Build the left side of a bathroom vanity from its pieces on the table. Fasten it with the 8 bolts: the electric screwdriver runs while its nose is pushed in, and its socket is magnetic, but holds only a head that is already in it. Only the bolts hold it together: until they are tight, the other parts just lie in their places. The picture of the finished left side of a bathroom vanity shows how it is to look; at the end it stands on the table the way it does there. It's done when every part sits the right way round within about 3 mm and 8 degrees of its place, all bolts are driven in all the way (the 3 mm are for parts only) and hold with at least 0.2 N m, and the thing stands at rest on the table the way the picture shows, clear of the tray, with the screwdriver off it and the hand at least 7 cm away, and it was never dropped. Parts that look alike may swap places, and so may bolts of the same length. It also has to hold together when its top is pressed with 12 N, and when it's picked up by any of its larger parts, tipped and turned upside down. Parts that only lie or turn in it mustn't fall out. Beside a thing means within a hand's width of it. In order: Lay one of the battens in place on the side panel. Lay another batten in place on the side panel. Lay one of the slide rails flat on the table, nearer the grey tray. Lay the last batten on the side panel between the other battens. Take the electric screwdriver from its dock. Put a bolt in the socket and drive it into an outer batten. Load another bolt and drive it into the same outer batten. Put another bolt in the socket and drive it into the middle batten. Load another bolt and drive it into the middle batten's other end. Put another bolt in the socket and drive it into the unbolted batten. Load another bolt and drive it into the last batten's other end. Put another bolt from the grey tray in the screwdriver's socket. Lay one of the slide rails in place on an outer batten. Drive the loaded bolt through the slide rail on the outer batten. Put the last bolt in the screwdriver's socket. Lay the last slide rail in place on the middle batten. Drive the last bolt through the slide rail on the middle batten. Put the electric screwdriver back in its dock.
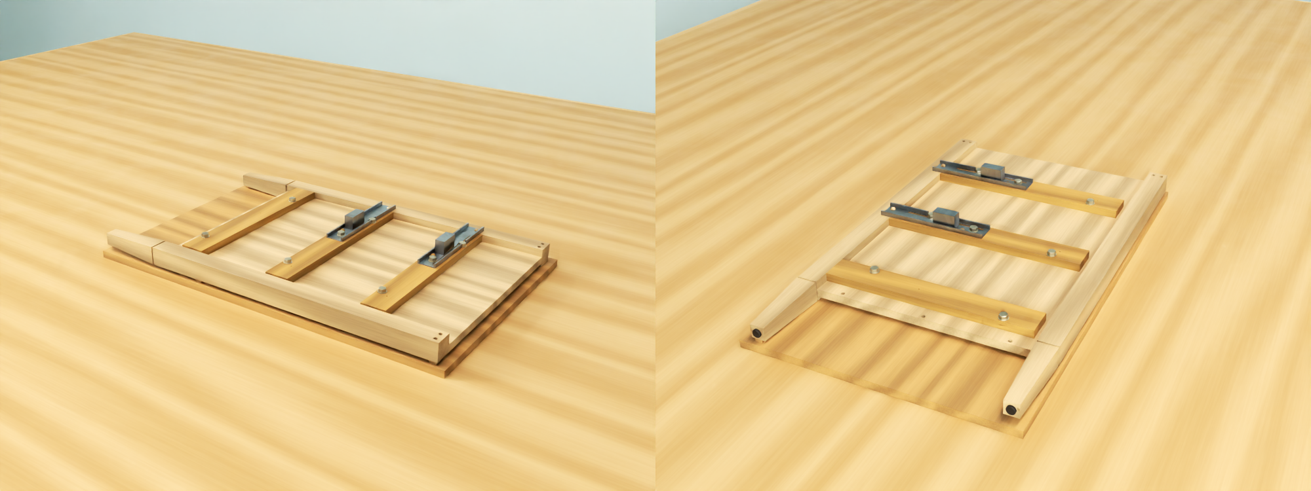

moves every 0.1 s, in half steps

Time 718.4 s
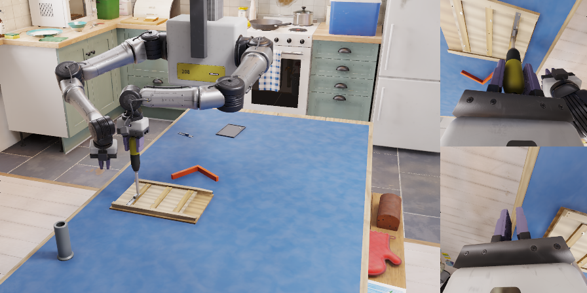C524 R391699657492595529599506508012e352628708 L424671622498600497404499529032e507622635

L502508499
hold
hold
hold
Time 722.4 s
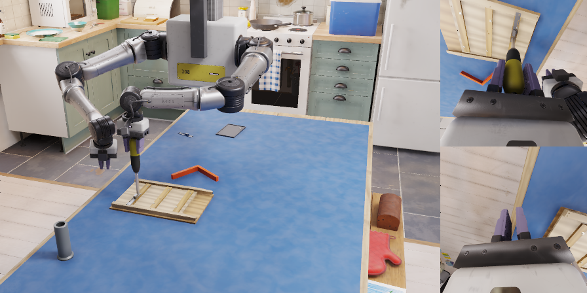C524 R391699657492595529599506508012e352628708 L424672622498600496404499529032e507623635

hold
hold
hold
hold
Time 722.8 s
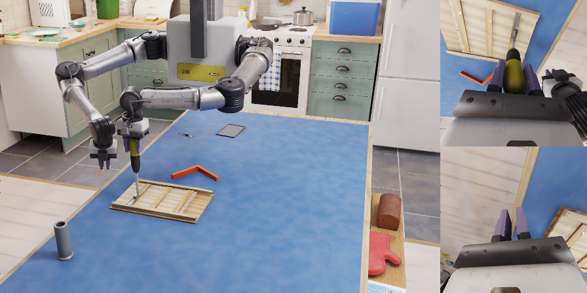C524 R391699657492595529599506508012e352628708 L424672622498600496404499529032e507623635

hold
hold
hold
hold
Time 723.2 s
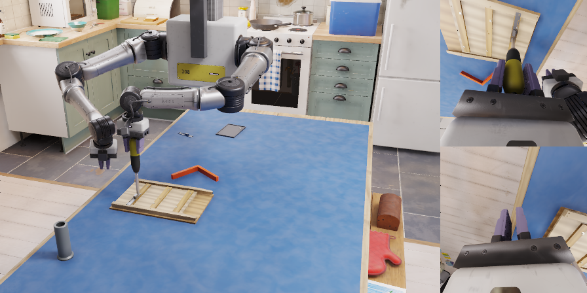C524 R391699657492595529599506508012e352628708 L424672622498600496404499529032e507623635

hold
hold
hold
hold
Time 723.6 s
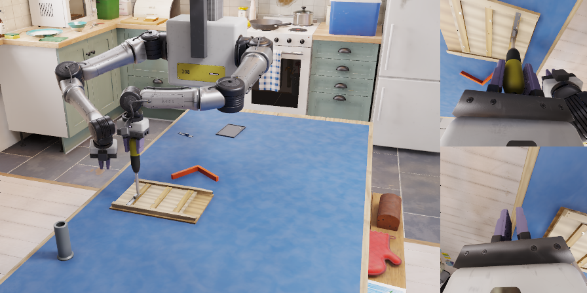C524 R391699657492595529599506508012e352628708 L424672622498600496404499529032e507623635

hold
hold
hold
hold
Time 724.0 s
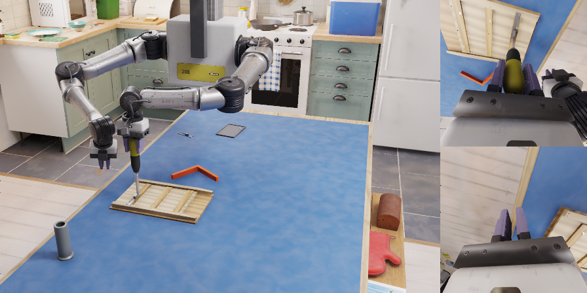C524 R391699657492595529599506508012e352628708 L424672622498600496404499529032e507623635

hold
hold
hold
hold
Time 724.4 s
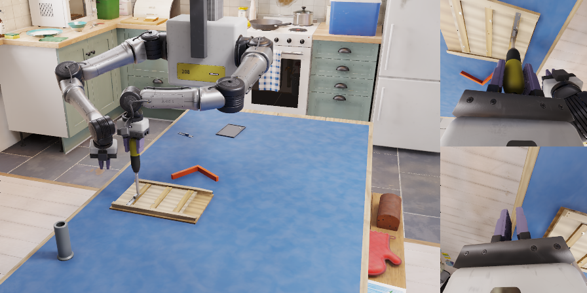C524 R391699657492595529599506508012e352628708 L424672622498600496404499529032e507623635

hold
hold
hold
hold
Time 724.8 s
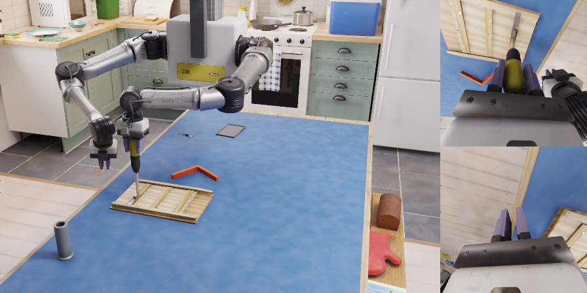C524 R391699657492595529599506508012e352628708 L424672622498600496404499529032e507623635

hold
hold
hold
hold
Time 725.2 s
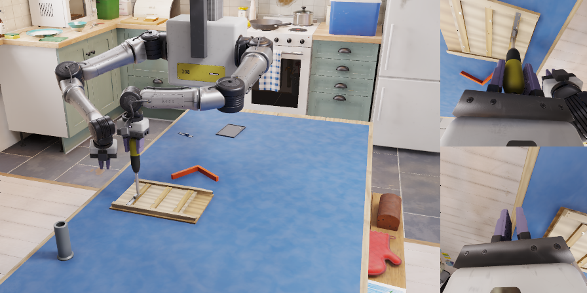C524 R391699657492595529599506508012e352628708 L424672622498600496404499529032e507623635

hold
hold
hold
hold
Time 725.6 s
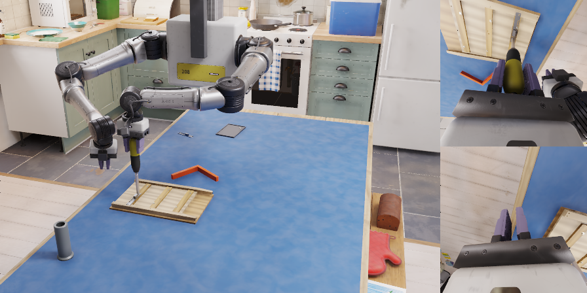C524 R391699657492595529599506508012e352628708 L424672622498600496404499529032e507623635

hold
hold
hold
hold
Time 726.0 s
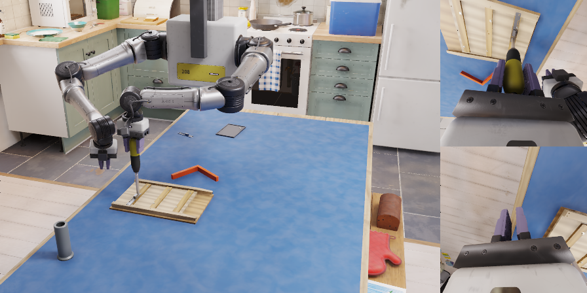C524 R391699657492595529599506508012e352628708 L424672622498600496404499529032e507623635

hold
hold
hold
hold
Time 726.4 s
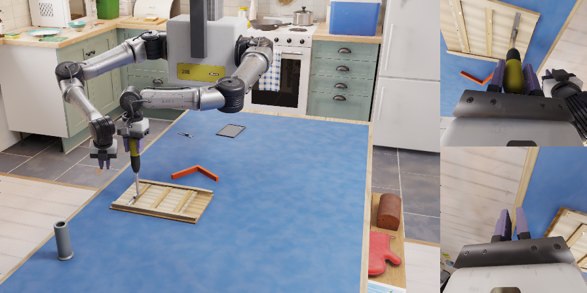C524 R391699657492595529599506508012e352628708 L424672622498600496404499529032e507623635

hold
hold
hold
R503500501 L503508501498500501500
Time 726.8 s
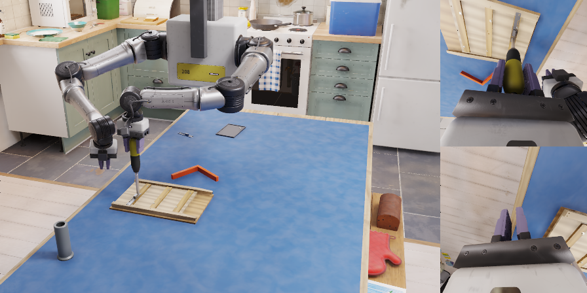C524 R391699657492595529599506508012e352628708 L424672622498600496404499529032e507623635

R509500507502498499500 L515506504497500508500
R521500513502494499500 L529504507494500516500
R541500519501490497500 L543506510493500525500
R558500528500488496500 L552508510492500532500e603524482
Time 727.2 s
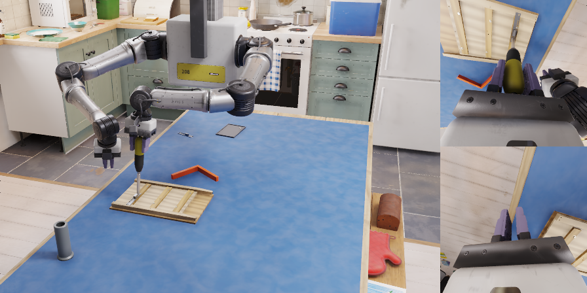C524 R395699660491595530599505513012e353628707 L429671623486599493405489529032e519625632

R567500534500486496500 L557512510493500534500
R572500536502484495500 L555514511492500532500
R564500533503486497500 L544514512494500527500
R550500526503488497500 L534512507495500519500
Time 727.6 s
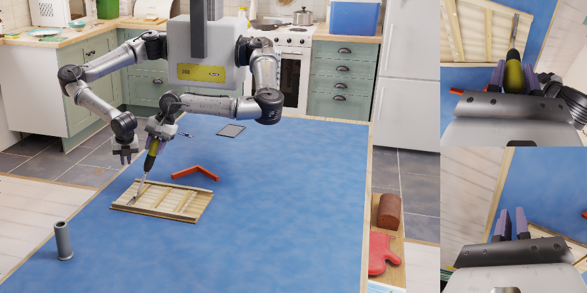C524 R410699667491595530597502523012e355630705 L439673625461591487411466531032e541632632

R534498518501492497500 L519504505499500509500
R521498513501496497500 L509494501
R509500505 L507482501
R504500500500498500500 L515472500
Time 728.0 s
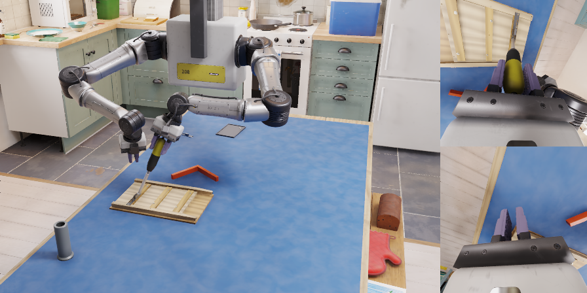C524 R415698670491595530596500527012e357631703 L442672626458590487412463531032e546633632

L542466497500500496500
L570464490502500488500e552464495
L588466486504500485500
L596470485504500483500
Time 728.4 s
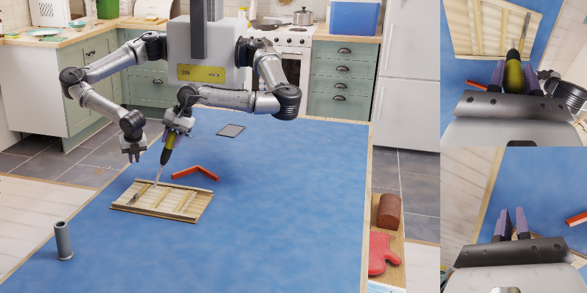C524 R416699670491595530596500528012e357632703 L456665624464593488410469530032e556627631

L601474483503500481500
L602476480505500481500
L602476480505500481500e568464517
L603478482505500481500
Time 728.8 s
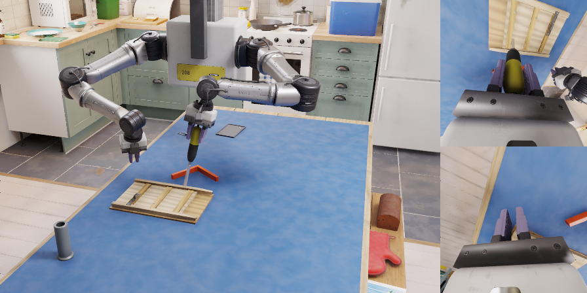C524 R415698670491595530596500528012e357632703 L478660621478597491406481530032e571620634

L603480482505500481500
L601482481505498481500
L589484484504498483500
L574488486504500485500
